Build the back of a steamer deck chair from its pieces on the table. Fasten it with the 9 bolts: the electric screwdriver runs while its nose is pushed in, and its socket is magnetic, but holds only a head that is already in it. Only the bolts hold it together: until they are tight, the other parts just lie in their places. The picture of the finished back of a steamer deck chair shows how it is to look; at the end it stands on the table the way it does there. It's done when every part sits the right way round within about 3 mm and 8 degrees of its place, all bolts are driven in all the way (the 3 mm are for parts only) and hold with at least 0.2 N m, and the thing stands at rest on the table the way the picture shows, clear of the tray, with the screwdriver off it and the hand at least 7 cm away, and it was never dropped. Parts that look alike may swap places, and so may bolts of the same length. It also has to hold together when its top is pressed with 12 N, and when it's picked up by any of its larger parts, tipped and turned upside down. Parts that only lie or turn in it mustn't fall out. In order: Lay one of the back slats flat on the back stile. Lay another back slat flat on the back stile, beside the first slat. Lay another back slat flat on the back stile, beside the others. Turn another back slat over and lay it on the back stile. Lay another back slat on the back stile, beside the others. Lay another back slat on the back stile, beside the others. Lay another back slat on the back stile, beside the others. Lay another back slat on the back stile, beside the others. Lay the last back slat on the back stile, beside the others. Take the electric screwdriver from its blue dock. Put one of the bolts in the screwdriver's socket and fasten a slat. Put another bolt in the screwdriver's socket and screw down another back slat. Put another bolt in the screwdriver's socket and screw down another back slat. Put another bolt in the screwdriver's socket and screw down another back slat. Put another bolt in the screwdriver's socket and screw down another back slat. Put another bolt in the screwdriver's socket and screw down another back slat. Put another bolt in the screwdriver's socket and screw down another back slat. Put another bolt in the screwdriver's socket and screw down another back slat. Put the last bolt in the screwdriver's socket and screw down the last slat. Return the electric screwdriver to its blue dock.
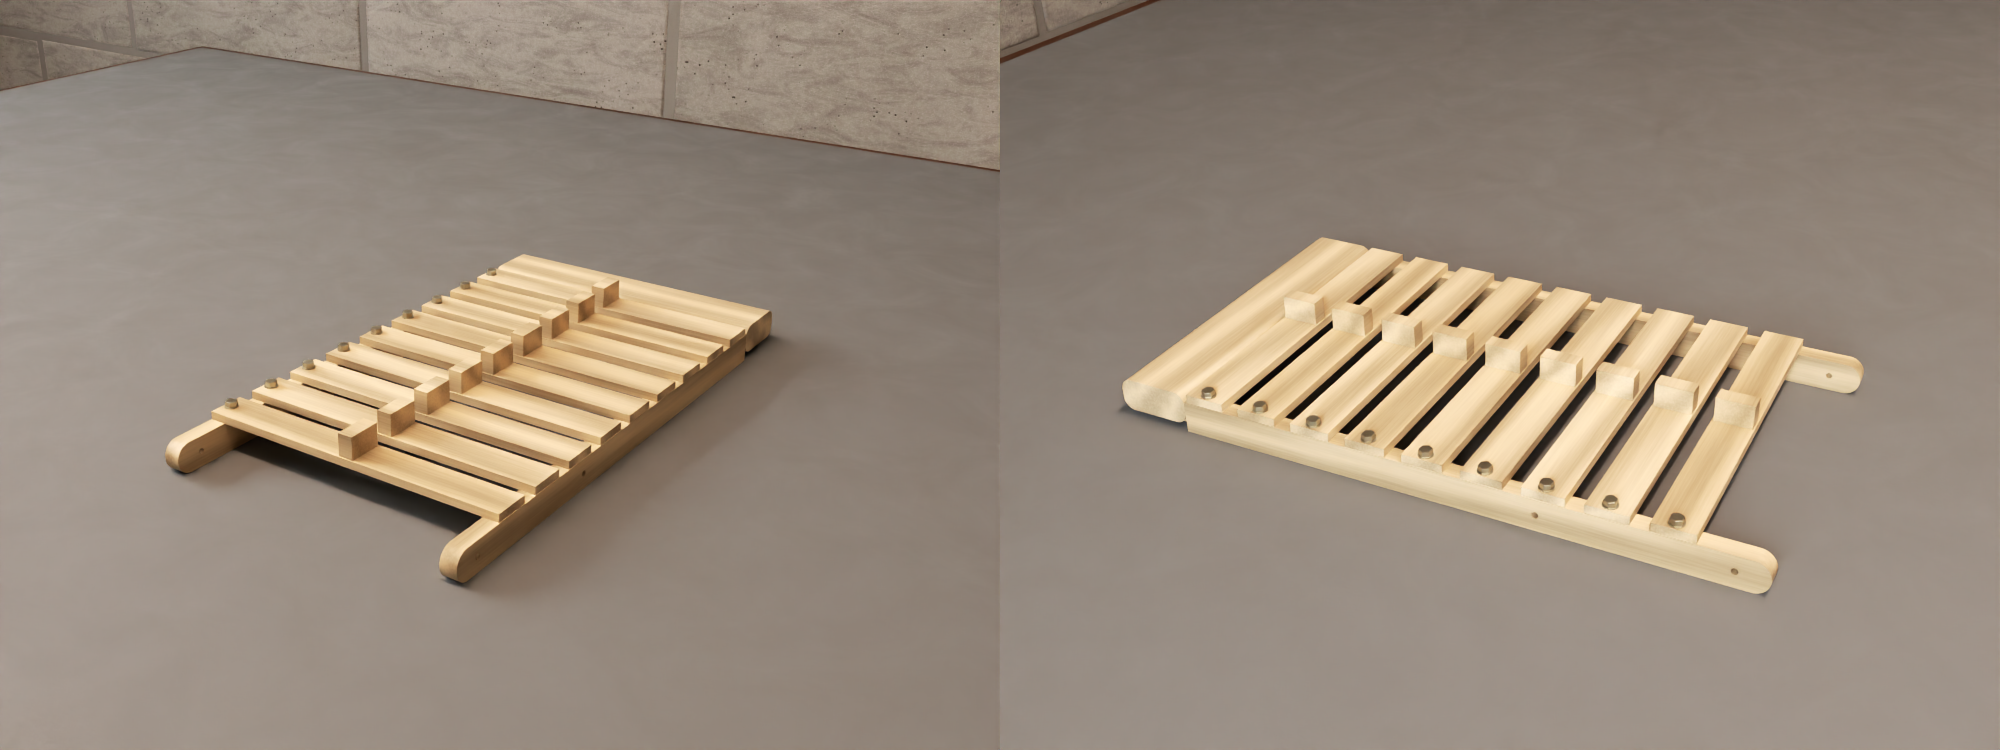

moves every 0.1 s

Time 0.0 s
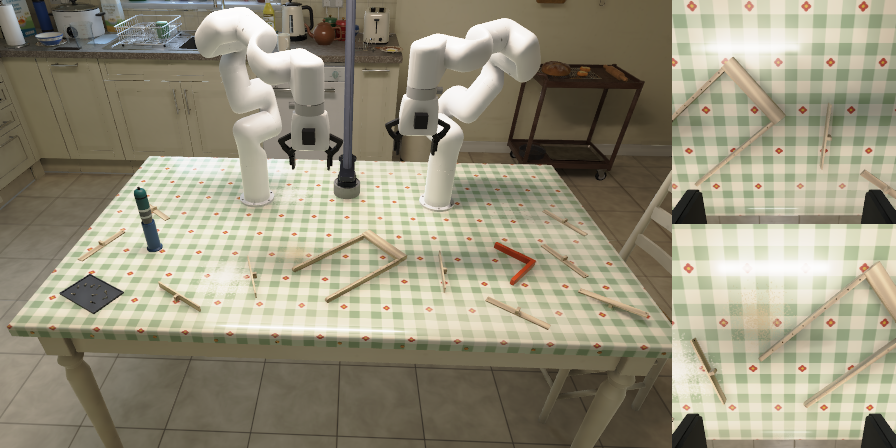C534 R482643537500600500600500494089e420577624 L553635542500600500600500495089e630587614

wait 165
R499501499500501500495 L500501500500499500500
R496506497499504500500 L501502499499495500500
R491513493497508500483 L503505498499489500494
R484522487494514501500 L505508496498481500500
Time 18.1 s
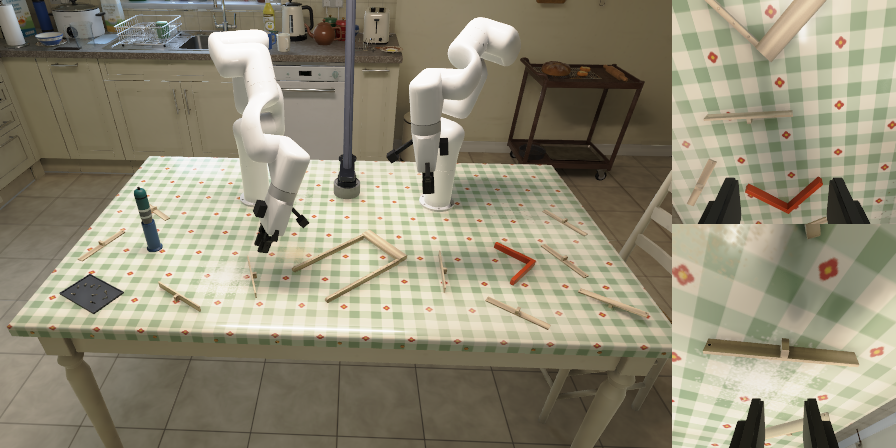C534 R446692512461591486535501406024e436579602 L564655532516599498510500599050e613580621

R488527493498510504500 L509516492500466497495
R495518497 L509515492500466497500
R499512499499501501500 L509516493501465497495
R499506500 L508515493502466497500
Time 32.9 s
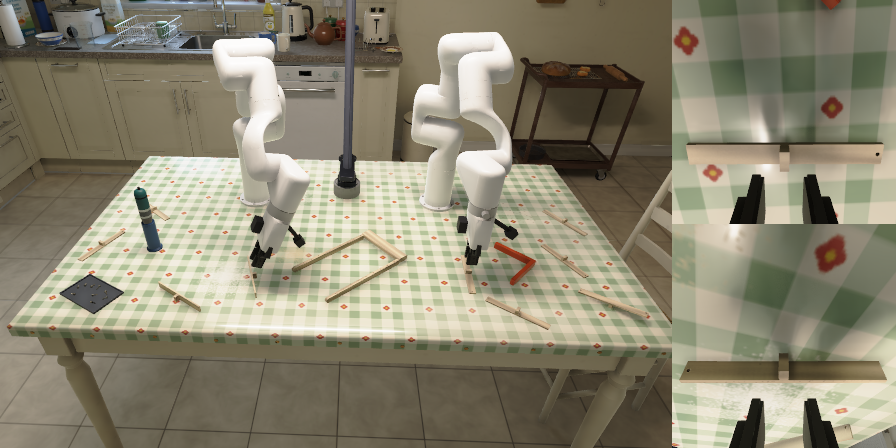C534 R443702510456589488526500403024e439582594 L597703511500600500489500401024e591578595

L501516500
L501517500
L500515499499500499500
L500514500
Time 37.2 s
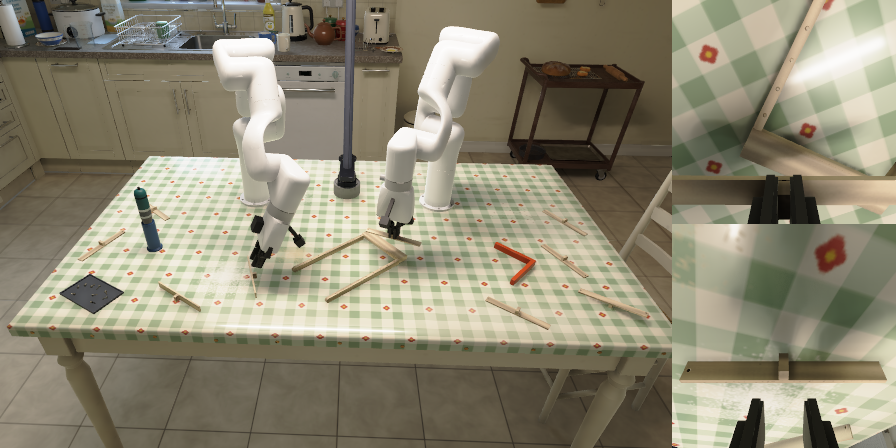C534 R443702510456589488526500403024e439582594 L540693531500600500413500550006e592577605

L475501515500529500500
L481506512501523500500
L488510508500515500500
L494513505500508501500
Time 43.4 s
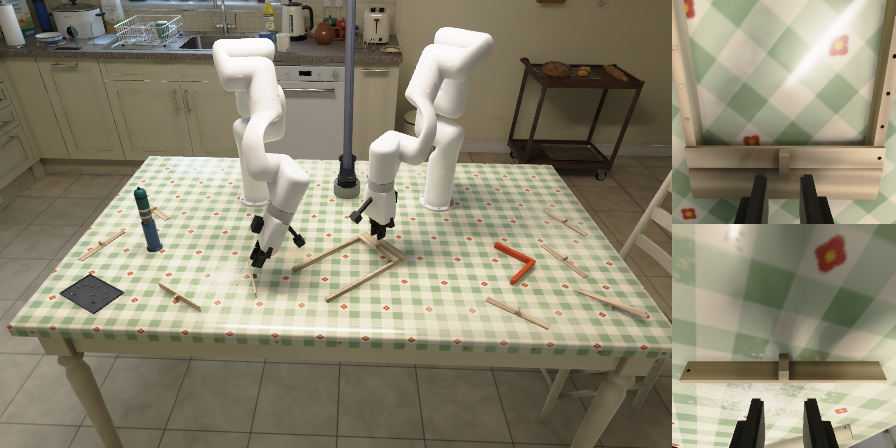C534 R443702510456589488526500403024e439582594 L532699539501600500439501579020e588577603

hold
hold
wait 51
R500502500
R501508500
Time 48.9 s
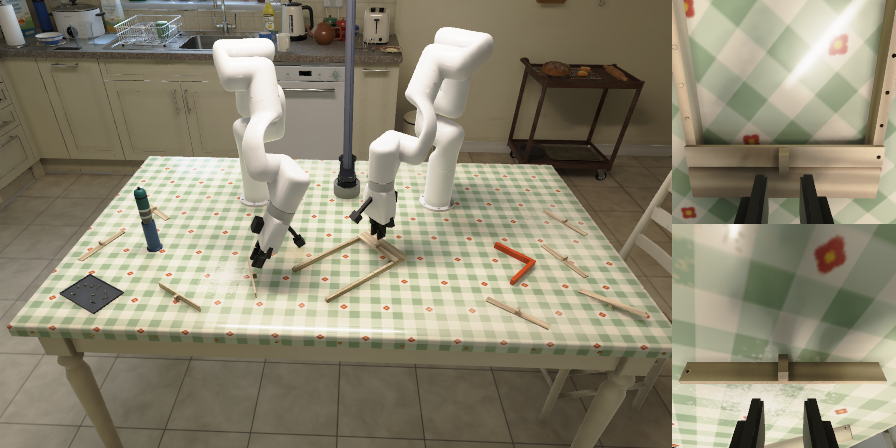C534 R443702510456589488526500403024e439582594 L532699539501600500439501579020e588577603

R502515501
R502517501
R501517501
R500515500
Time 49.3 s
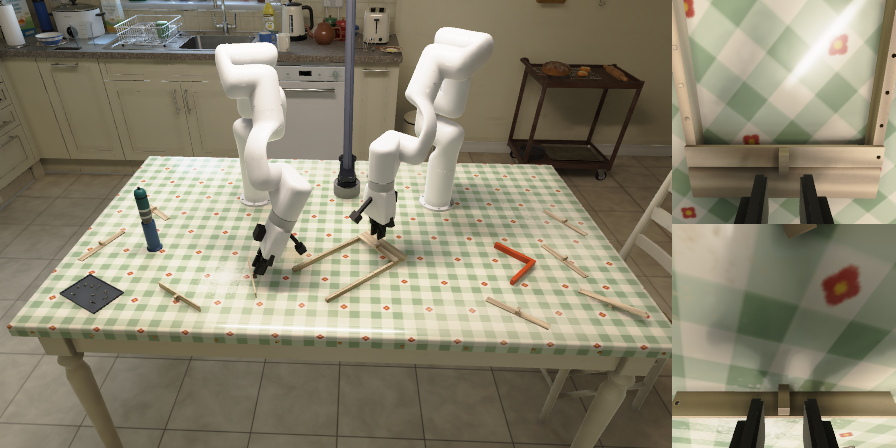C534 R444709510456589488526500403024e441584590 L532699539501600500439501579020e588577603

R500512500500501500494
R500509500
R500507500500500499476
hold
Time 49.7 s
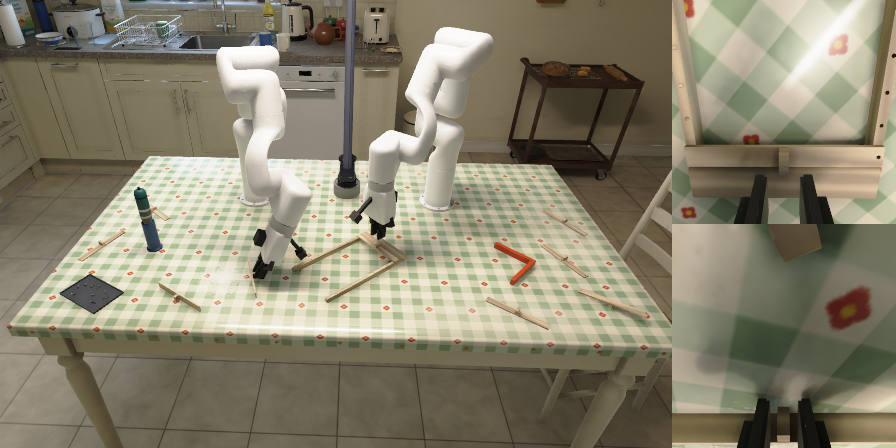C534 R444713510456589488525500403012e443586587 L532699539501600500439501579020e588577603

hold
hold
hold
hold
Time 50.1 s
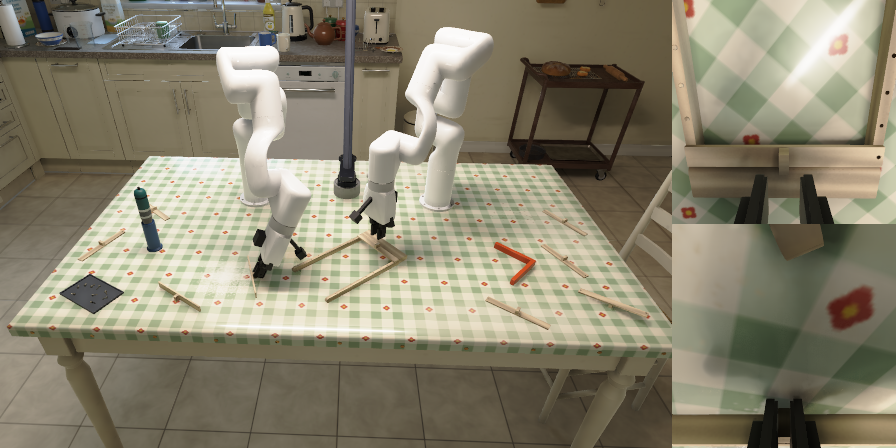C534 R443713510456589488525500403007e443586587 L532699539501600500439501579020e588577603

hold
hold
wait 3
Re494500497
hold
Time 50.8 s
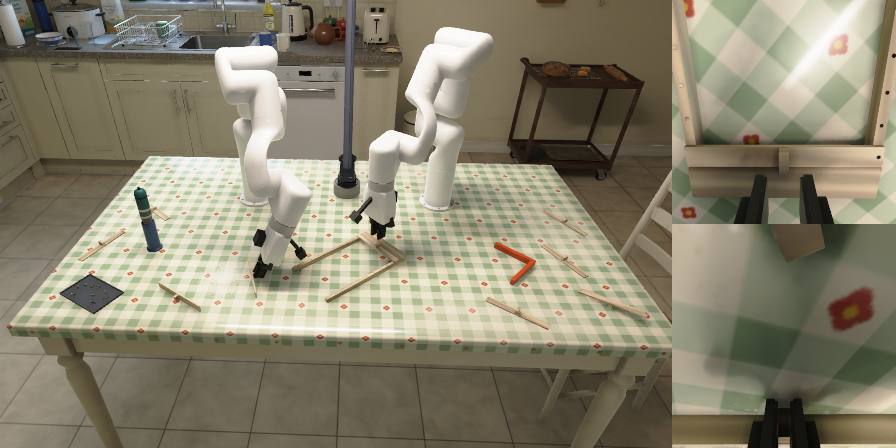C534 R443713510456589488525500403007e442586587 L532699539501600500439501579020e588577603

R500500500
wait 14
L500499500
L500496500
L500491499
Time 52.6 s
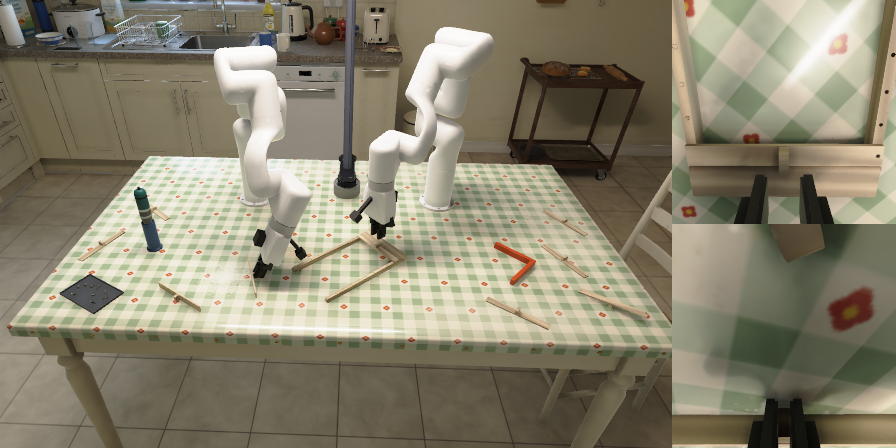C534 R444713510456589488525500403007e441586586 L532699539501600500439501579020e588577604

L500483499
L500478500
L499479500
L500485500
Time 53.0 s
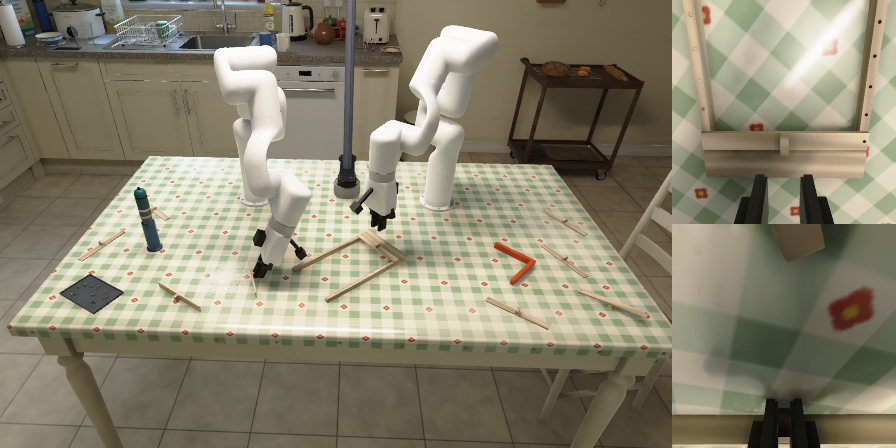C534 R444713510456589489525500403007e441586586 L532690538501600499439501579020e593577607

L500492500
L500496500
hold
hold
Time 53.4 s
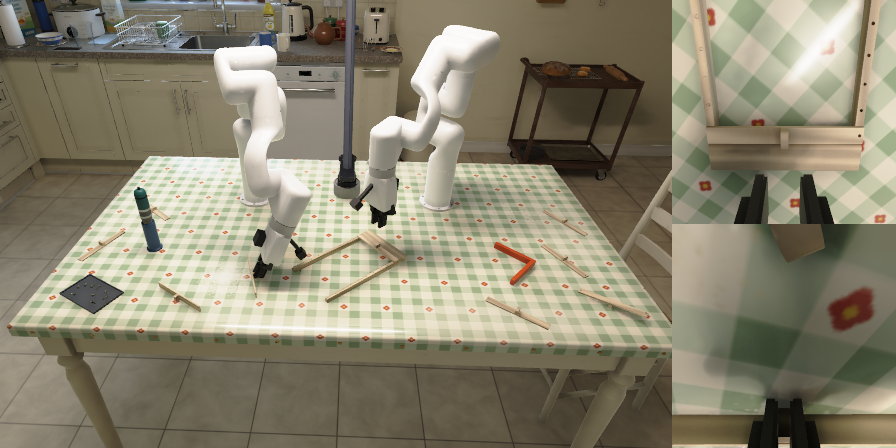C534 R444713510456589488525500403007e441586586 L532688538501600500439501579020e594577608

hold
L500500499
L502499492500498500500
L506495479499494499500
L512491461499489499500
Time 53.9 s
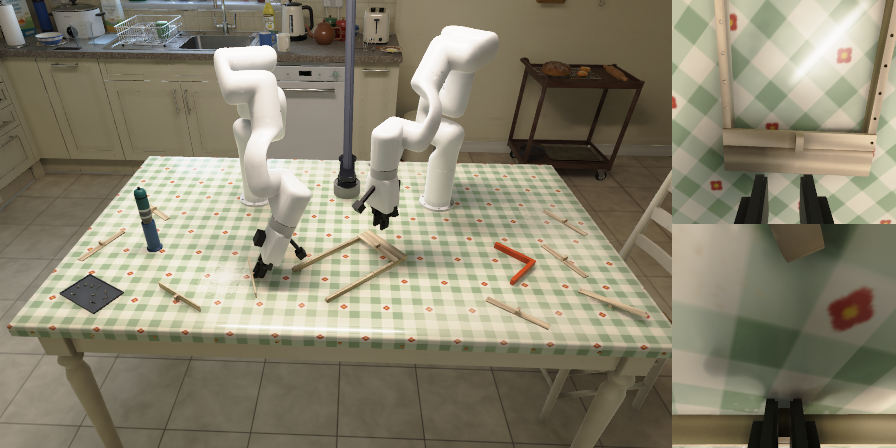C534 R444713510456589488525500403007e441586586 L533687532502600499435502576020e592577607

L519488445499484499500
L531486432499479498500
L544484420498475498500
L562485411498471498500e488511456
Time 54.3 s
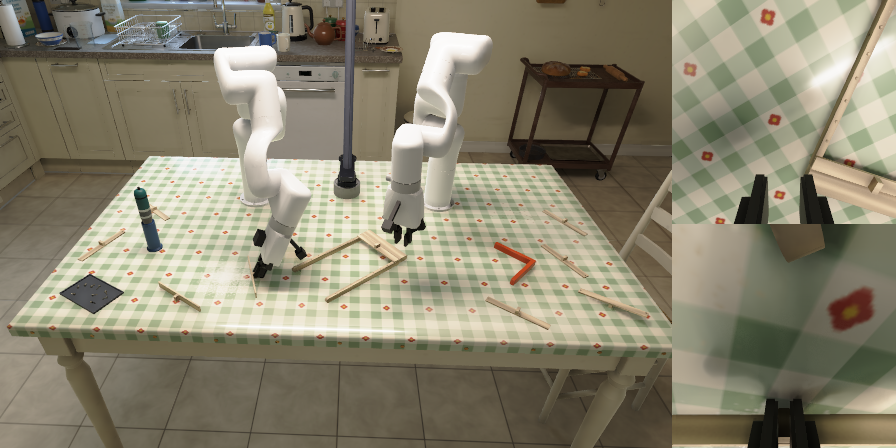C534 R444713510456589488525500403007e441586587 L548681501505600498414505551020e584579596

L580487410499469498500
L598490415499467499500e510521443
L616494423499466500500e524526444
L630498439499466501500e536530448
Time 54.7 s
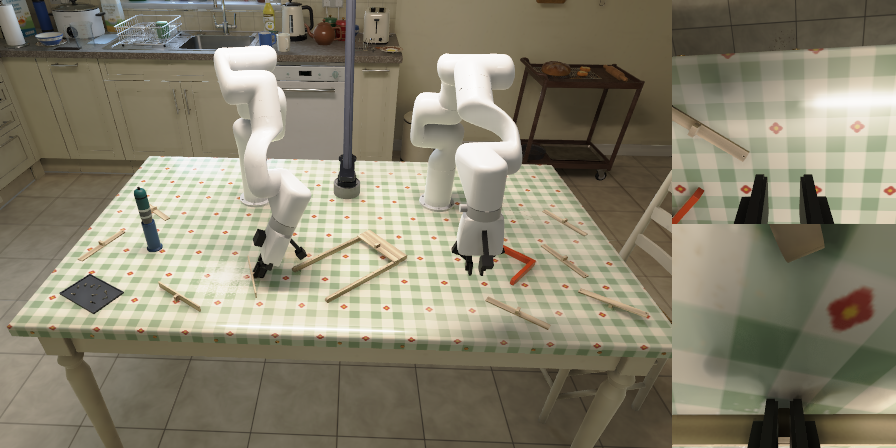C534 R444713510456589488525500403007e441586587 L590677466507600500400507505020e587587573

L639502455499466501500e545534455
L646504474499466502500e554536464
L637507493498469502500e556536477
L629508508498471502500
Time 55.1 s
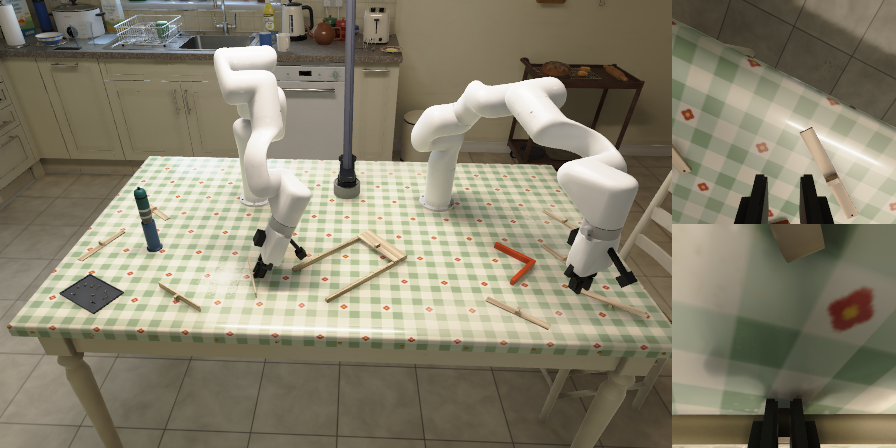C534 R444713510456589488525500403007e441586587 L650680457504600503410505457020e608603556

L614508521498475502500e551532496
L598508527498478502500
L575507527498483501500
L551505520498489501500
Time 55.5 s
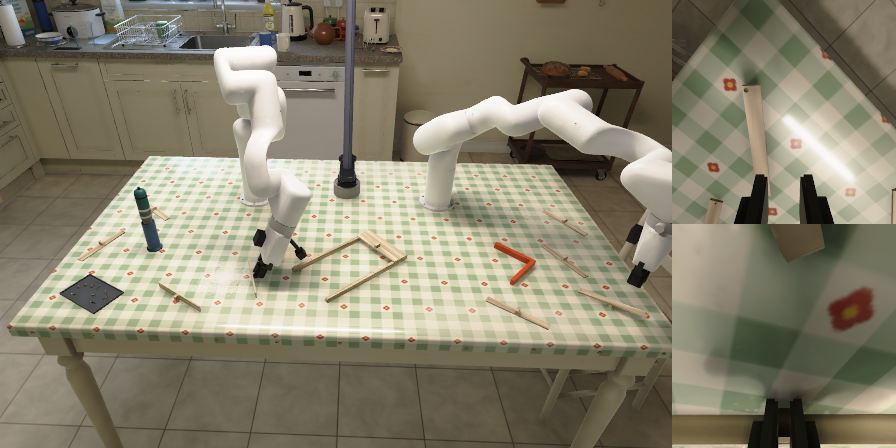C534 R444713510456589488525500403007e441586586 L687683467500600501426501433020e627616555

L531502513499493500500
L510501504
L500500499
hold
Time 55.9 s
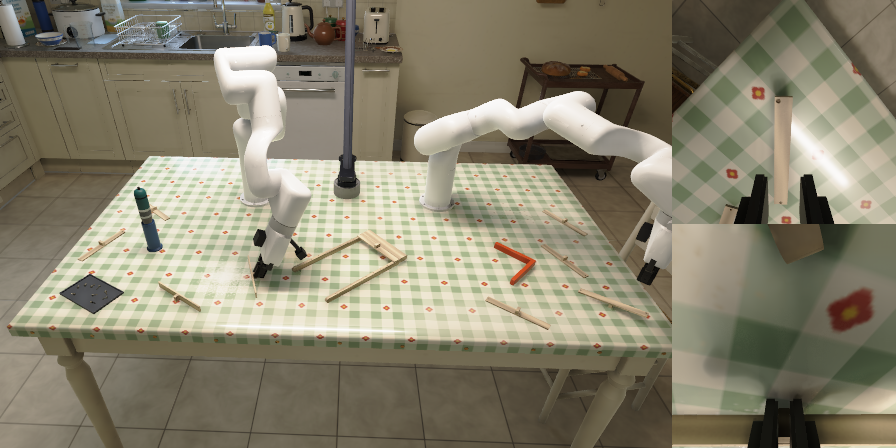C534 R444713510456589488526500403007e441586586 L693684469500600501429500430020e630619555

L500499500
R500500500
hold
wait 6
R500499500
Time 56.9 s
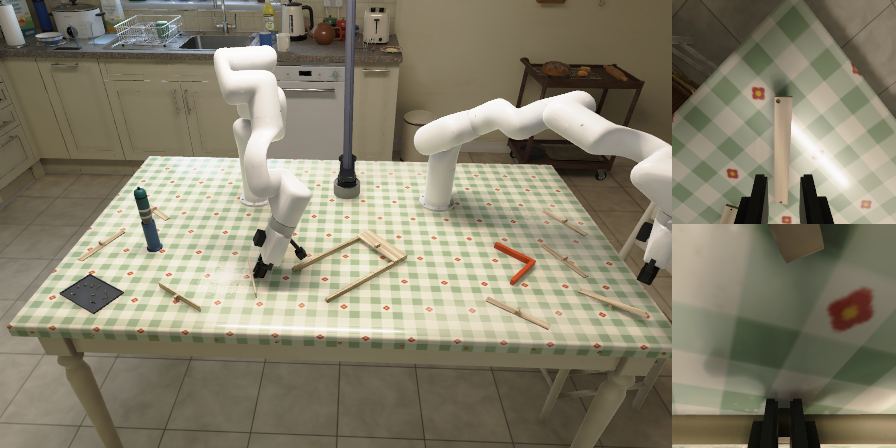C534 R444713510456589488525500403007e441586586 L692683469500600501429501430020e630618555

R500495500
R500491500
R500487499501500496500
R499486499504500490500
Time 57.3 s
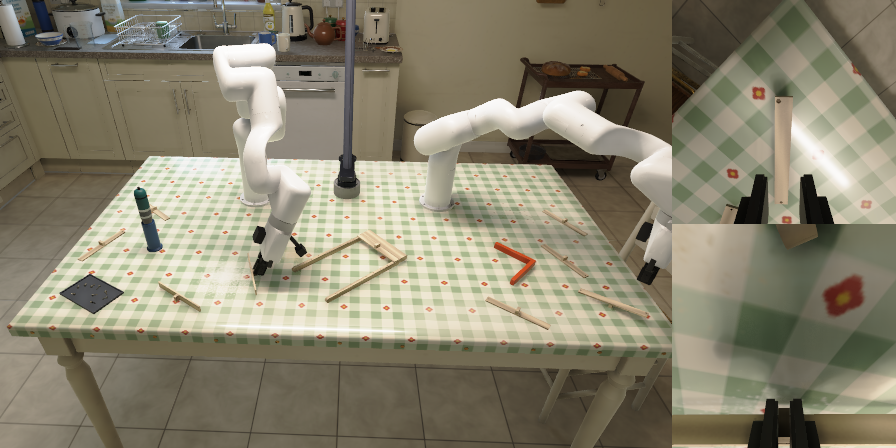C534 R444710510458590489526500403007e440584589 L693683469500600501429501430020e630618555

R496486499506500481500
R495490500508500474500
R494494499509499470500
R494497498510497467500
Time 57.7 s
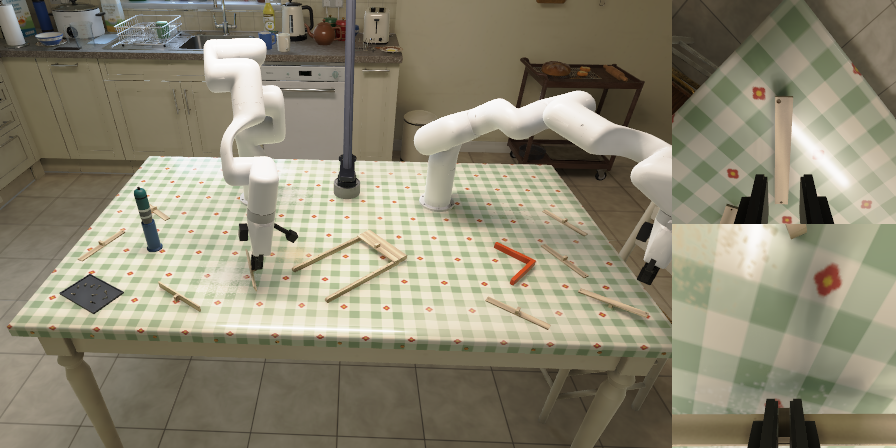C534 R442705510490600499527501404007e432582593 L693683469500600501429501430020e630618555

R494500496511495466500
R494503496511493467500
R495505496512491467500
R494506496513489467500
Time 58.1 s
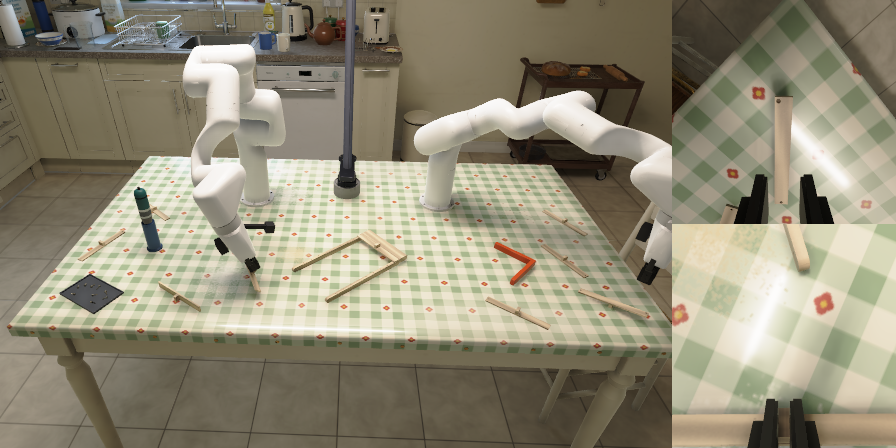C534 R440706509535592515537501407007e424586584 L693683469500600501429501430020e630618555

R494506497515489467500
R493506496516489469500
R492507497516490472500
R494507498515491477500
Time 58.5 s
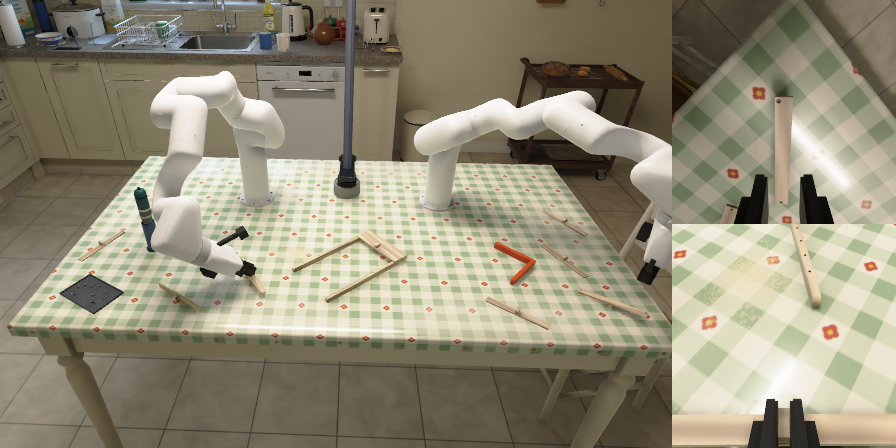C534 R437709507566564540551500414007e410604565 L693683469500600501429501430020e630618555

R495507499511493483500
R496507500508496489500
R498506500504498494500
R499504500 L500500500e503499503
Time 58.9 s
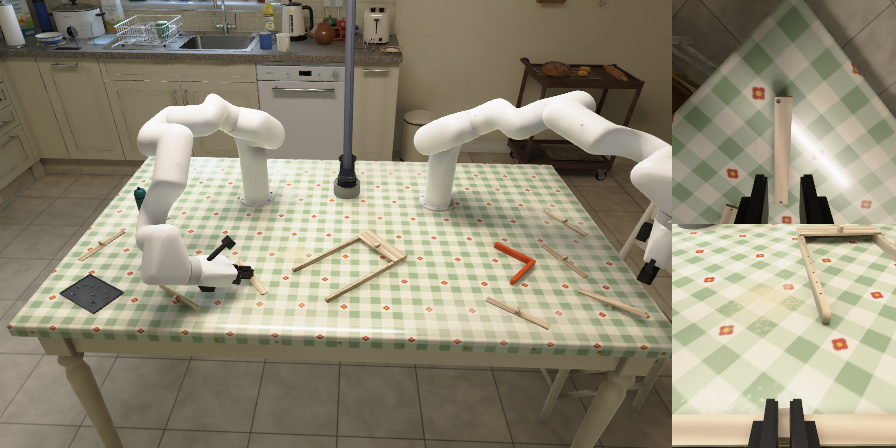C534 R435711507573546551557500418007e404618558 L693683469500600501429501430020e630618555

hold
R500501500500500501517 L500500500
hold
hold
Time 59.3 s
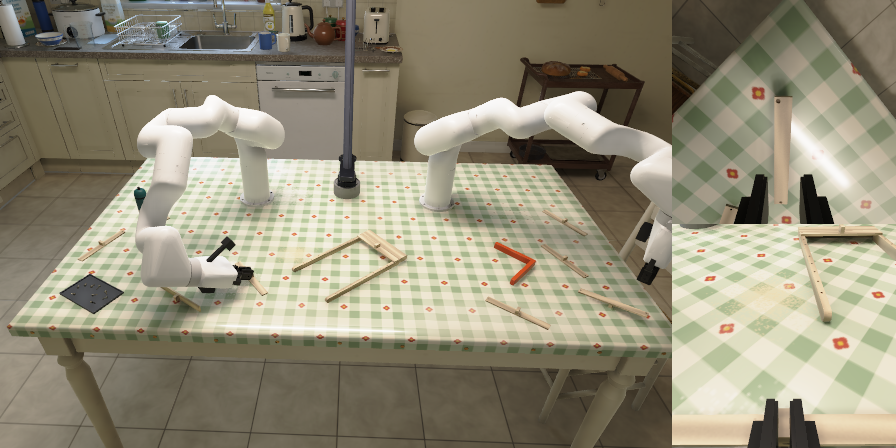C534 R435712507573546551558500418007e404619557 L692683469500600501429501430020e631618556

hold
hold
hold
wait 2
R500499500
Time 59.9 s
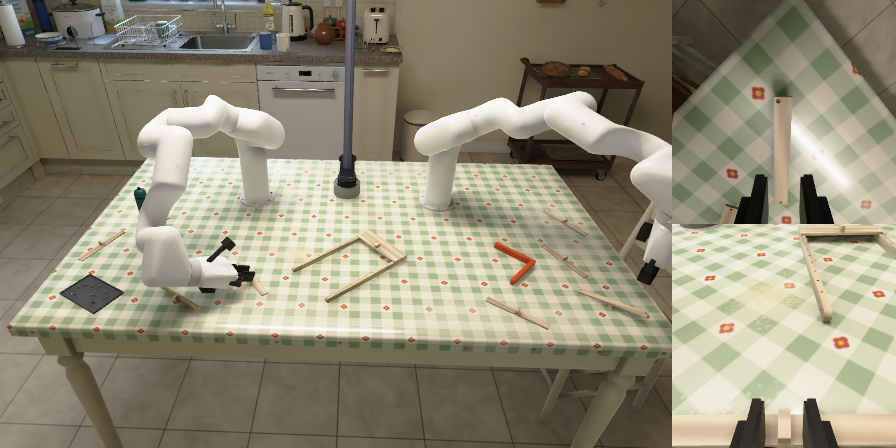C534 R435712507572546551558500418024e404619557 L692684469500600501429501430020e631618556

R501497500497500504500
R502494501494500508500
R503491501488500515500
R502491504485500522500
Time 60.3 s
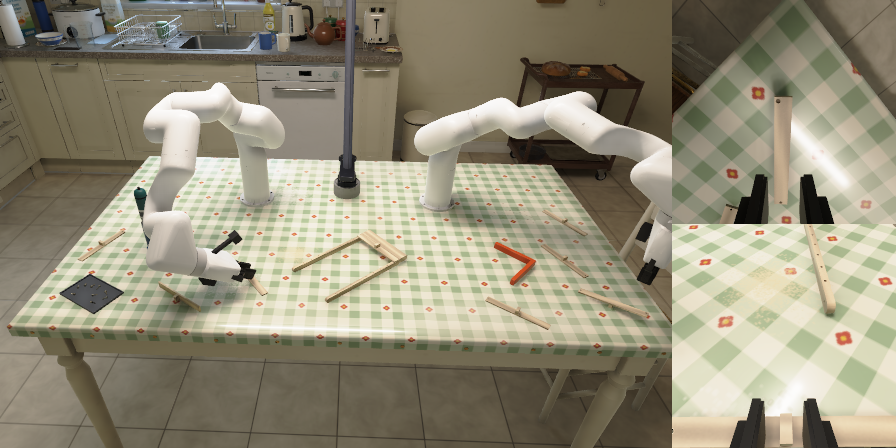C534 R436710508564562545557500418024e408609562 L692684469500600500429500430020e631618556

R504488501480500526500
R503489502479500529500
R500491503479500530500
R501490501478500530500
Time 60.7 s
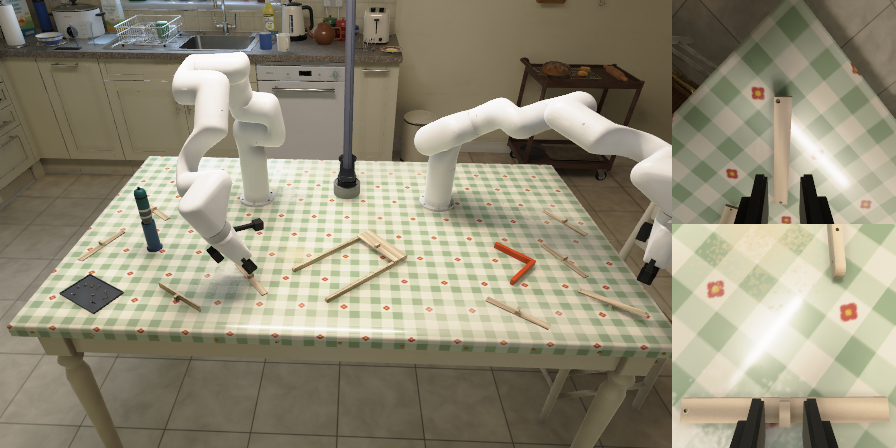C534 R437705508531593522557500418024e421589580 L692684469500600500429500430020e631618556

R501491501480500527500
R501492501483500524500
R502493501488499517500
R502497501493499510500
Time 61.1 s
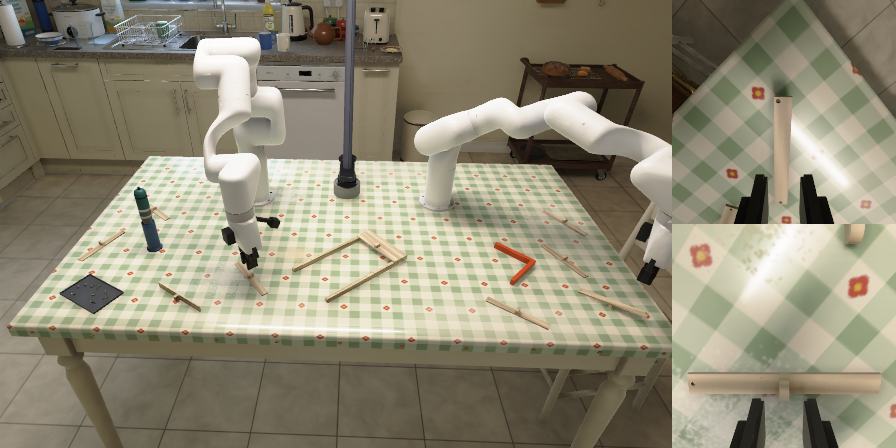C534 R437702509502600502558501418024e429581593 L692684469500600501429500430020e631618556

R499499500496500505500
R501500500
hold
hold
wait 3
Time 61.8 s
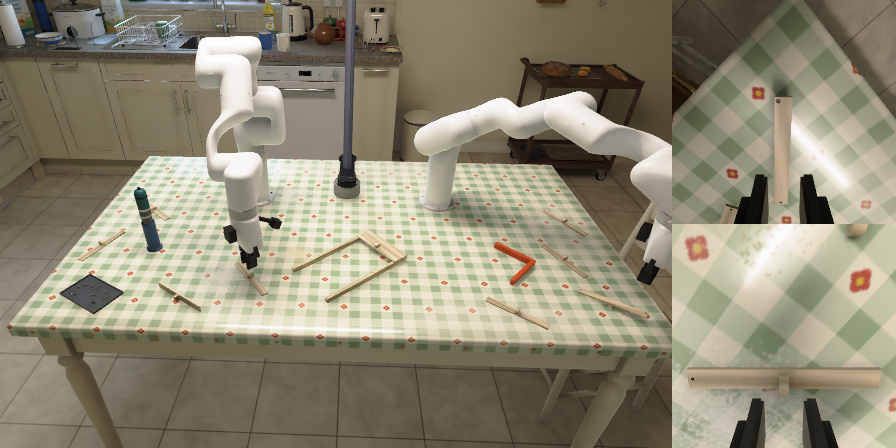C534 R437702509499600500558500418024e429581595 L692683469500600501429501430020e631618556

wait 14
R500502500
R500509500
R500515500500500499500
R499518500
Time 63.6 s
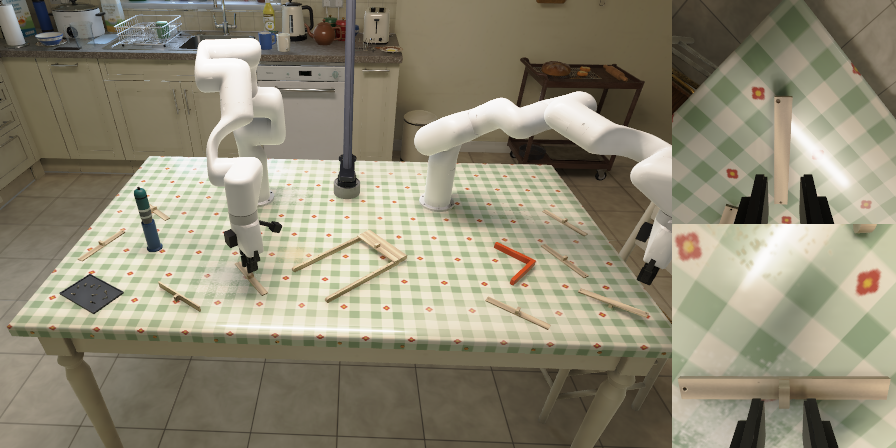C534 R437706508500600500558500418024e429582592 L692683469500600501429501430020e631618556

R499517499
R500515501
R500512500500500500494
R500509500
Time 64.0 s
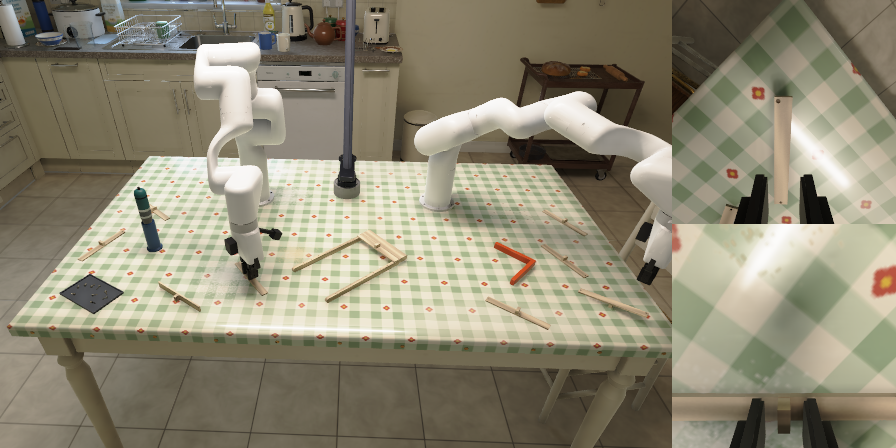C534 R437712508500600500558500418024e429584588 L692683469500600501429501430020e631618556

R500507500500500500476
hold
hold
hold
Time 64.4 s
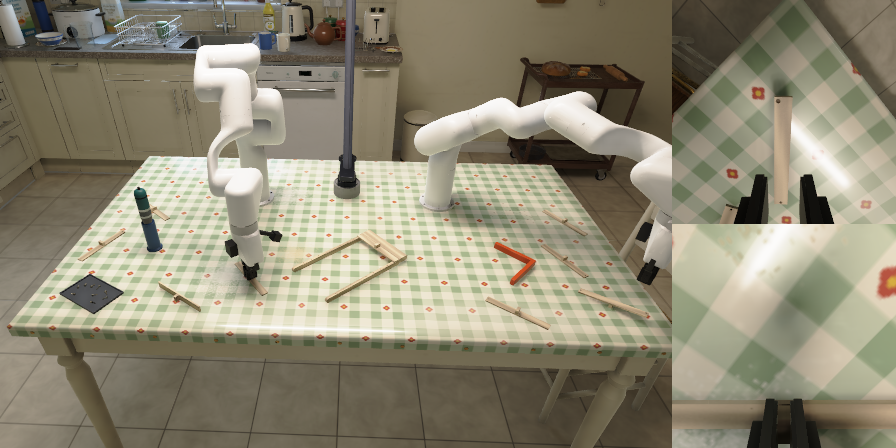C534 R437713508500600500558500418007e429584587 L692683469500600501429501430020e631618556

hold
hold
hold
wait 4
Re496500500
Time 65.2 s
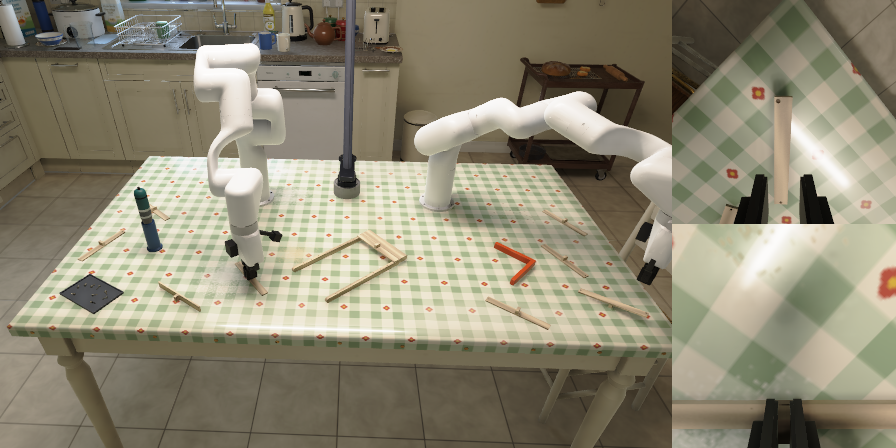C534 R437713508500600500558500418007e429584587 L692683469500600501429501430020e631618556

hold
hold
hold
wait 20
R500499500
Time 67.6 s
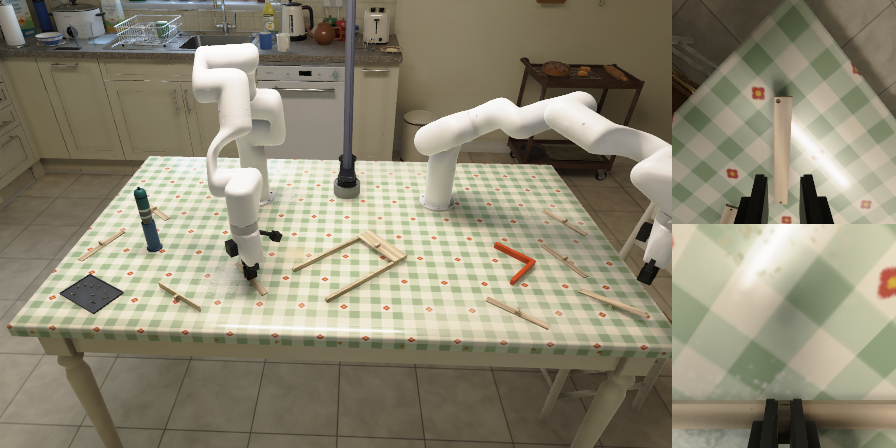C534 R437713508500600500558500418007e428584587 L692683469500600501429501430020e631618556

R500495500
R500489500
R501480500
R503474501
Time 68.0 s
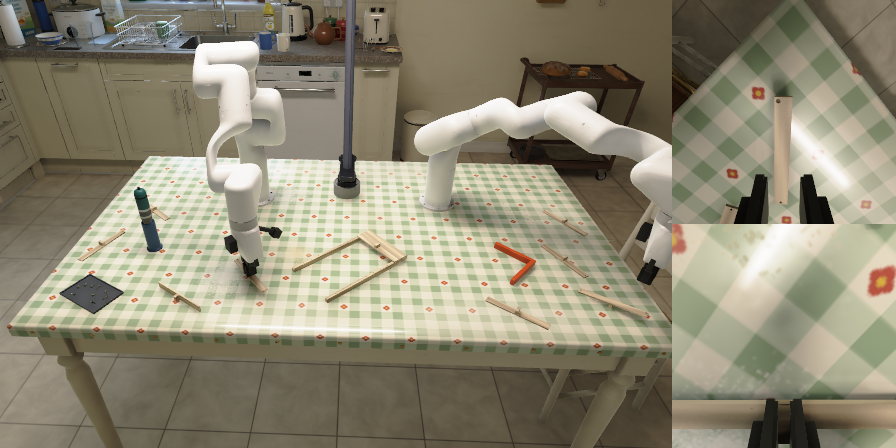C534 R437709509500600500558500418007e428583590 L692684469500600501429501430020e631618556

R510471502
R519475505
R531483509
R538490513
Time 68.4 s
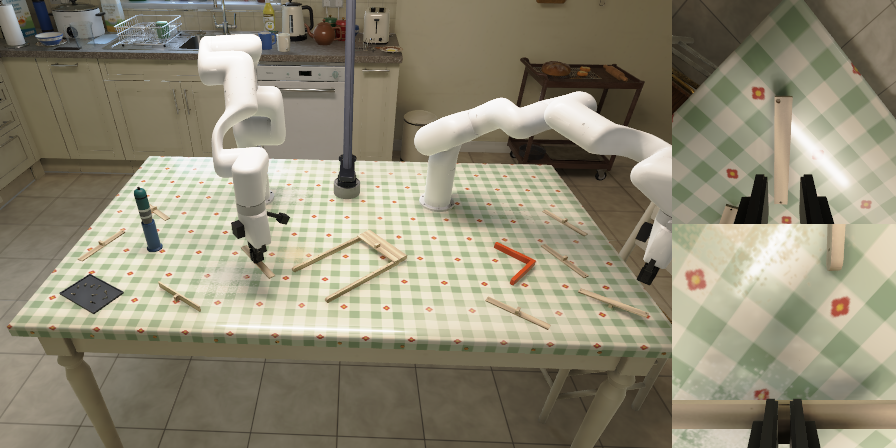C534 R445698510500600499558500418007e430580598 L692683469500600501429500430020e631618556

R545494517501499500500
R548494515
R550496515500499500500
R550497515
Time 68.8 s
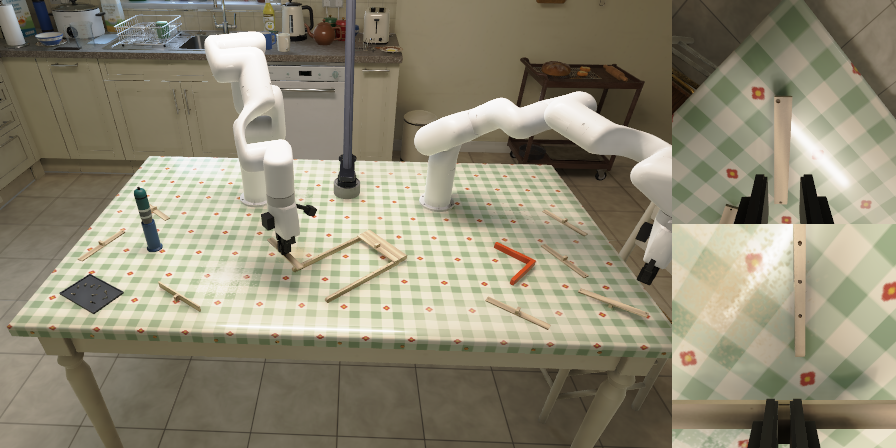C534 R465696517500600500558500419007e433579600 L692684469500600501429501430020e631618556

R549497515
R548498515500499500500
R549497515
R550497516500499499500
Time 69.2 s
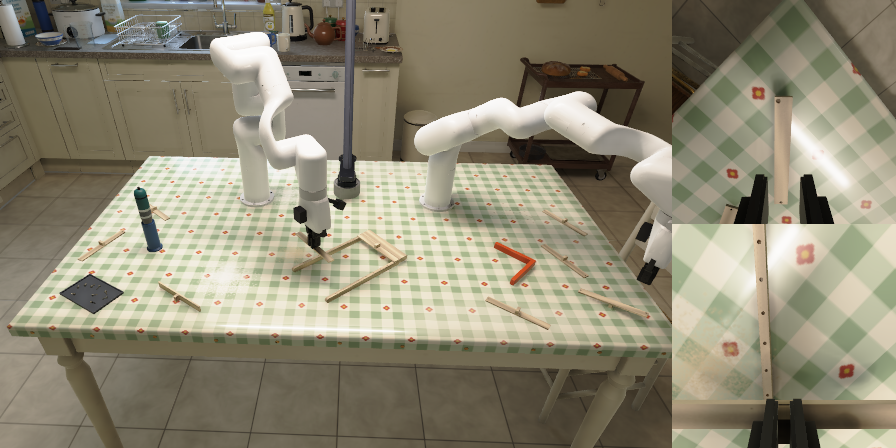C534 R486695523500600500559500419007e437580599 L692683469500600501429501430020e631618556

R549496516
R549497517
R551496516500499500500
R550496516
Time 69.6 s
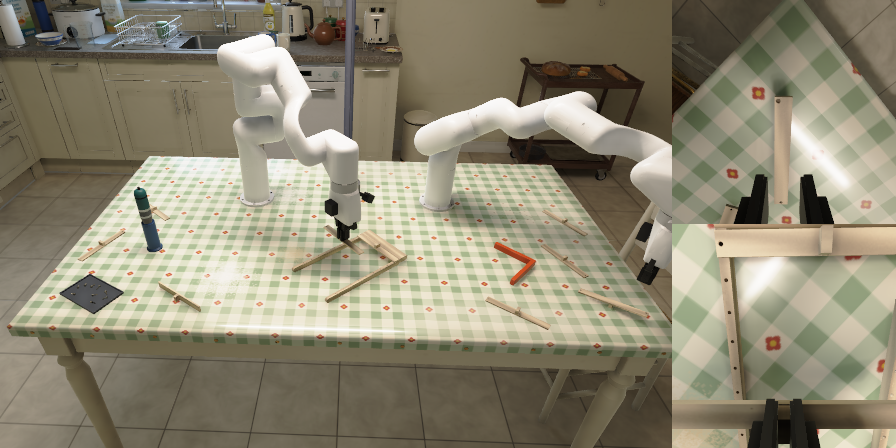C534 R507693529500600500560500420007e442582595 L692683469500600501429501430020e631618556

R546499515
R539503513
R528509510500499500500
R517512505
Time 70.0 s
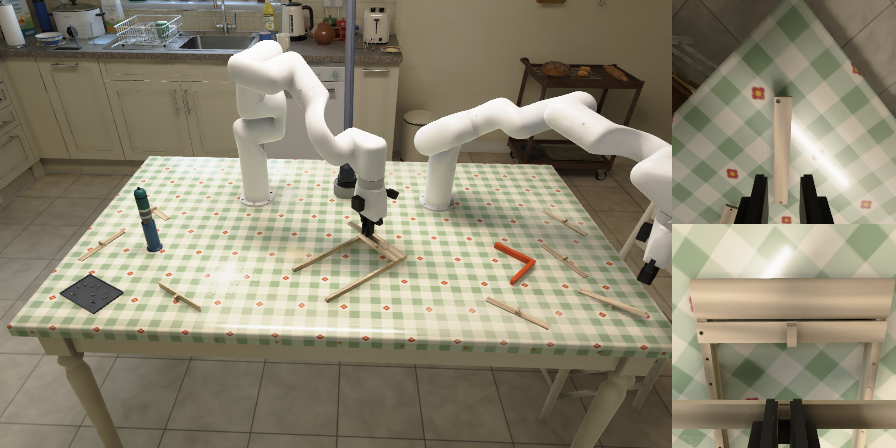C534 R524695535500600500561500421007e448586590 L692683469500600501429501430020e631618556

R507512501
R502509500
R500504499
hold
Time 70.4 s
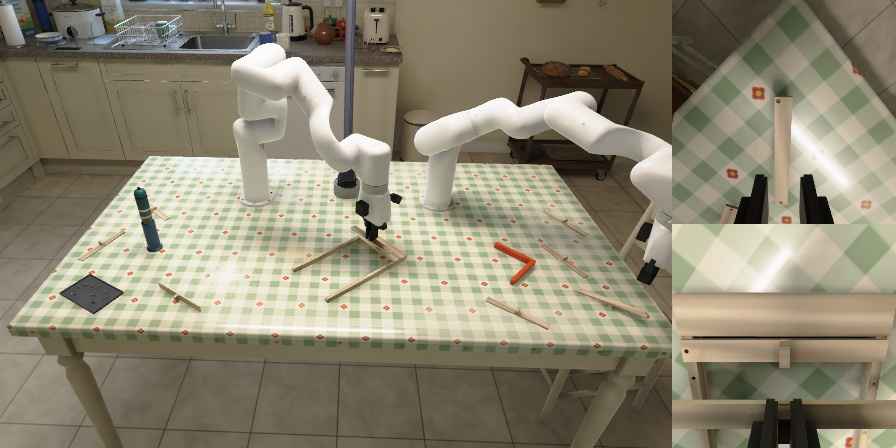C534 R526699535500600500561500421007e450587588 L692684469500600501429501430020e631618556

hold
hold
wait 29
R500502500
R500509500
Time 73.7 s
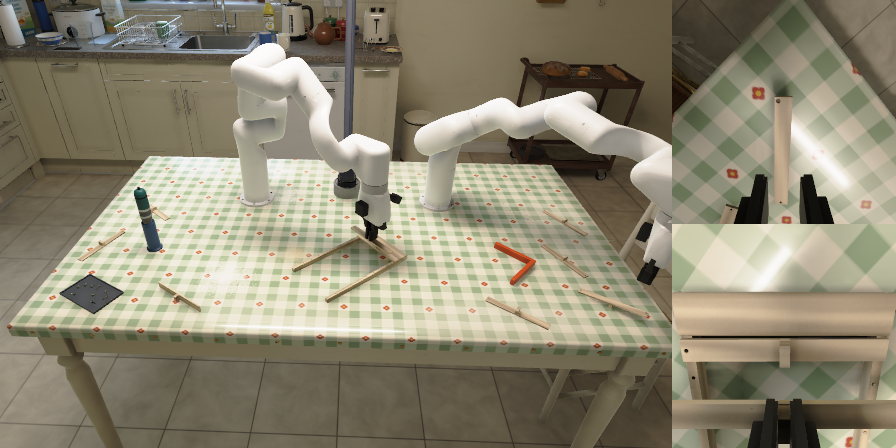C534 R526699535500600500561500421007e450587588 L692683469500600501429501430020e631618556

R500516500
R500519501
R501516500
R500512500
